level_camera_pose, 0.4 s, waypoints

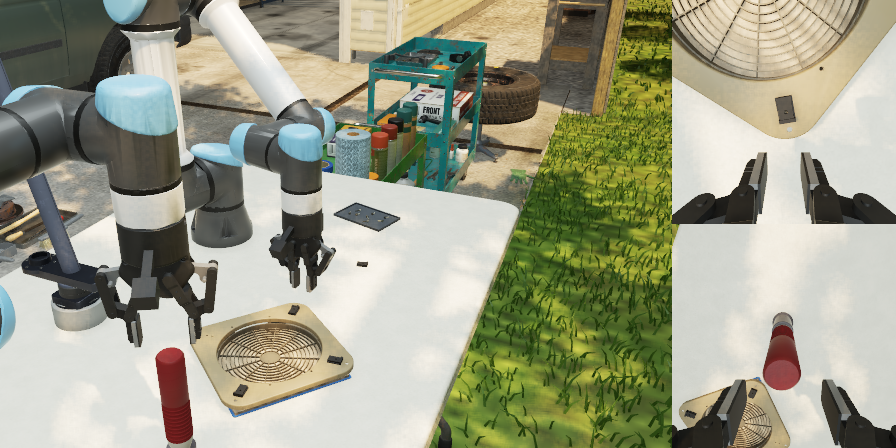R -201 457 646, 0 100 0, -99 0 -12, 58. L -57 645 1082, 0 100 -1, -89 0 46, 27. Camera 732, 0 44 90, 100 -1 0
R450614411500600500401500488058 L486661521500600499411500546027

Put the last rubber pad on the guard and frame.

L498661540500600500443500582024
